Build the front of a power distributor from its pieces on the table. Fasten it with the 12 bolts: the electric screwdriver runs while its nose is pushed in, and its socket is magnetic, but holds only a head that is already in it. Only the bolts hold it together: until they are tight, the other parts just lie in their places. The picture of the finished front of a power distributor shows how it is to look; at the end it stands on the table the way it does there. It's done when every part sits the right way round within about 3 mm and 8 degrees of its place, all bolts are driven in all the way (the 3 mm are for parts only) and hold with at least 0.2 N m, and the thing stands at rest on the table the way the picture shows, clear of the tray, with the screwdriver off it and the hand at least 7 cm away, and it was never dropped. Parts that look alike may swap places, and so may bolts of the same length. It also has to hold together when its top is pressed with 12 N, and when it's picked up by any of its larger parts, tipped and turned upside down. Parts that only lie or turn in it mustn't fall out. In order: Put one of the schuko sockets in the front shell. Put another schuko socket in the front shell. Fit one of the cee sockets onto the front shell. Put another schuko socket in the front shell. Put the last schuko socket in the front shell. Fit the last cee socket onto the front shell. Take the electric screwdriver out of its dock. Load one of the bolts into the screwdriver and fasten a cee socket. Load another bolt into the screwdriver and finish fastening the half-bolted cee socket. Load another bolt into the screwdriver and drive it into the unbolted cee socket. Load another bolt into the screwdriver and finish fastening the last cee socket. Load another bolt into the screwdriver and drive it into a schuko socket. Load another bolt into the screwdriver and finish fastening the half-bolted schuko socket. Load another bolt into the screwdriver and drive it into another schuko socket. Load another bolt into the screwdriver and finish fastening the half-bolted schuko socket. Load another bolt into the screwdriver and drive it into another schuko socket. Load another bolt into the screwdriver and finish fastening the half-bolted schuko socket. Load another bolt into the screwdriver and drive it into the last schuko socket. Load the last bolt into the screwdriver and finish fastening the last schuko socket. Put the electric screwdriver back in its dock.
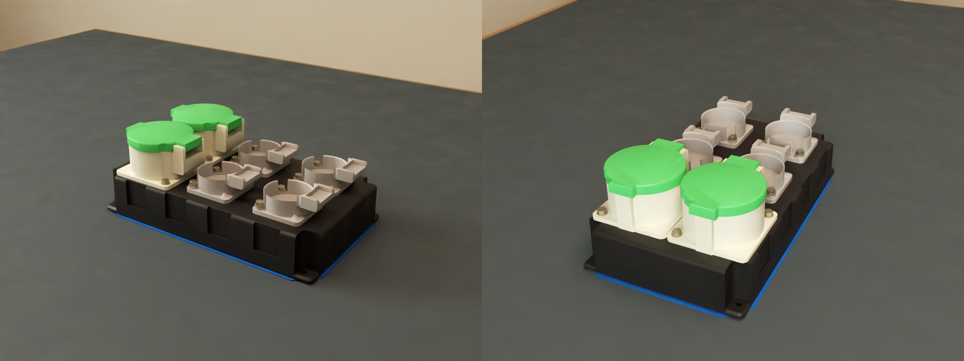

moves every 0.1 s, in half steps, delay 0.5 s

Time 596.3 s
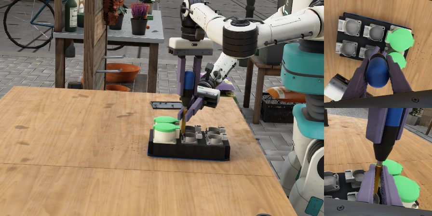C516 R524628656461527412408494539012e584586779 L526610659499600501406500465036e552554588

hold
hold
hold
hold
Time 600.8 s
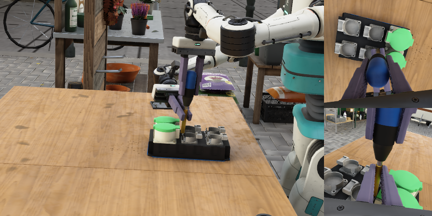C516 R528628657530526408406494467012e572585747 L527610660496600497407495464036e551553590

hold
hold
hold
hold
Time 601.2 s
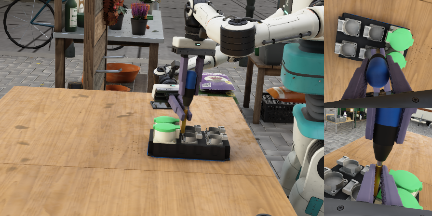C516 R528628657530526408406494467012e572585747 L527610660496600497407495464036e551553590

hold
hold
hold
hold
hold
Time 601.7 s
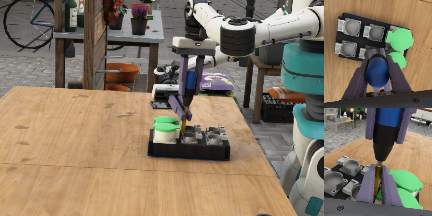C516 R528628657530526408406494467012e572585747 L527610660496600497407495465036e551553590

hold
hold
hold
hold
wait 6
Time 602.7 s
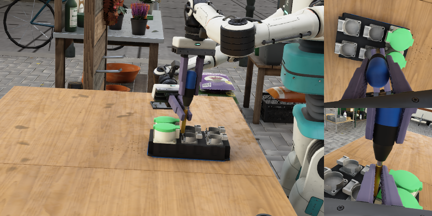C516 R528628657530526408406494467012e572585747 L527610660496600497407495464036e551553590

hold
hold
hold
hold
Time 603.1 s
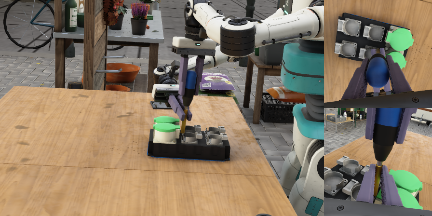C516 R528628657530526408406494467012e572585747 L527610660496600497407495465036e551553590

hold
hold
hold
hold
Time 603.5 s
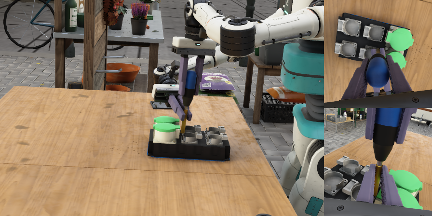C516 R528628657530526408406494467012e572585747 L527610660496600497407495465036e551553590

hold
hold
hold
R501502502502500499518
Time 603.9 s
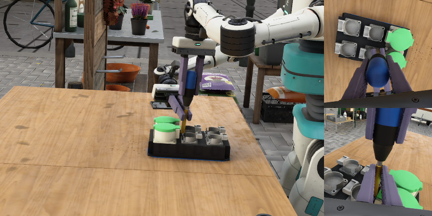C516 R528628657530526408406494467012e572585747 L527610660496600497407495465036e551553590

hold
hold
hold
hold
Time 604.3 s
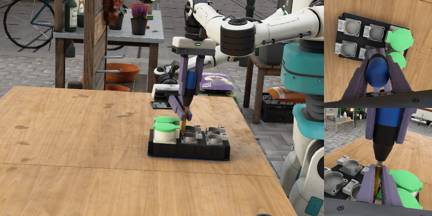C516 R528628657530526408406495467012e572585747 L527610660496600497407495464036e551553590

hold
R497500504
R495498509
R495496516500504500500
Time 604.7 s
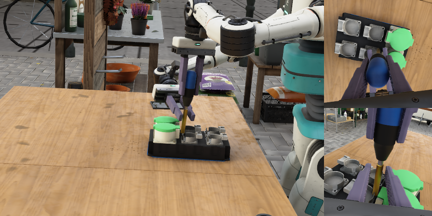C516 R528628657531527409406495467030e572586748 L527610660496600497407495465036e551553590

R494492523500508500500
R495492527500516500500
R496492524502528499500
R500492522502536499500
R501492524502536499500
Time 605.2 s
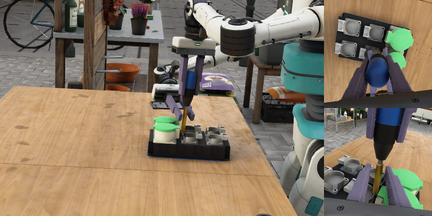C516 R527628658531527409406495467030e572585748 L527610660496600497407495464036e551553590

R502492521499532498500
R501494515497526499500
R500496509498516501500
R500498504500506500500
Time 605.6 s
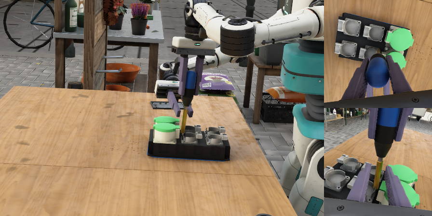C516 R526627663519528406402496479030e578589762 L527610660496600497407495464036e551553590

hold
hold
hold
hold
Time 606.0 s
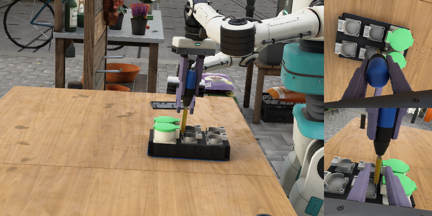C516 R527625667495529404400496504030e589593777 L527610660496600497407495464036e551553590

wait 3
L501502502497500499500
L501502506495500498500
L499502507492500497500
L497502508492500497500e487488524
L497502508491500495500
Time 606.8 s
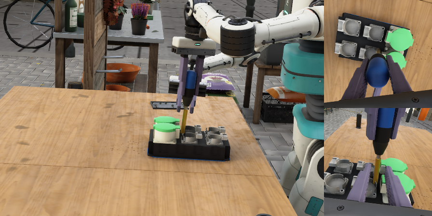C516 R527625668493529404400496506030e590593778 L527610660496600497407495464036e551553590

L495502509491500495500e486482529
L493502508490500494500
L490502507491500491500
L492502506491498491500
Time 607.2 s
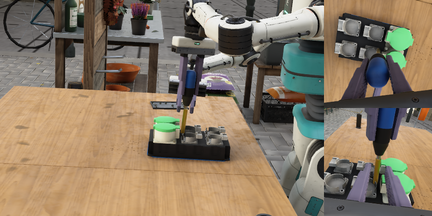C516 R527625668493529404400496506030e590593778 L527610661496600493407494465036e550553593

hold
hold
hold
hold
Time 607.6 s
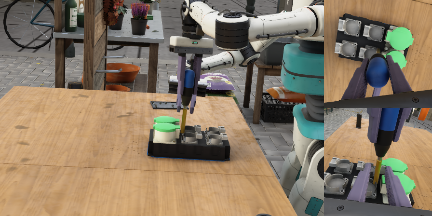C516 R527625668493529405400496506030e590593778 L526610662499600490406495465036e548550597

hold
hold
L494504501495500494500
L491504500496502491500
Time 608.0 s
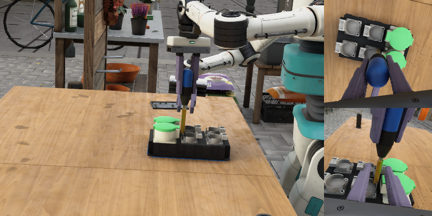C516 R527625668493529405400496506030e590593778 L525610662501599489407497464036e547550598

L489506496495502489500
L489506496497504490500
L488506495501502488500
L490508494501500488500
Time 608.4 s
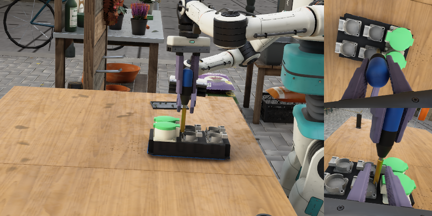C516 R527625668493529405400496506030e590593778 L525610663501599489407497464036e547550599

L494508492503498492500
L496508491504498494500
L495506494
hold
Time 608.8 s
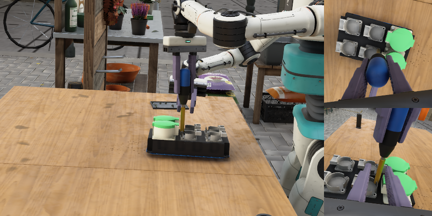C516 R527625668493529404400496506030e590593778 L523609662506599490406502465036e547550599

hold
L498506501
hold
hold
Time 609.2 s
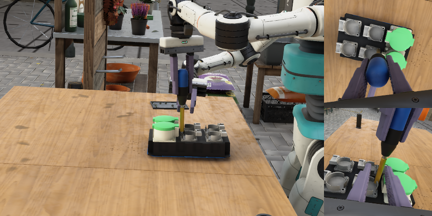C516 R527625668493529404400496506030e590593778 L522610661509600495407506465036e548551596

hold
hold
hold
hold
